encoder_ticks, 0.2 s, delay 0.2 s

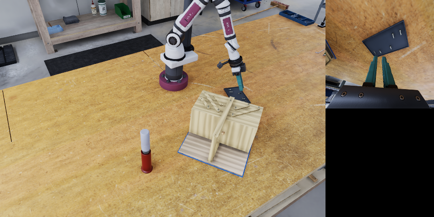R joints -38 25 132 -109 1 107, 303 235 77, 31 23 -92, -63 77 -2, 13. Camera 1007 -669 880, -64 38 -67, 50 86 1
1612,2335,3554,810,2056,3265,13

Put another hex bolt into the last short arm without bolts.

1617,2439,3479,663,1921,3169,13
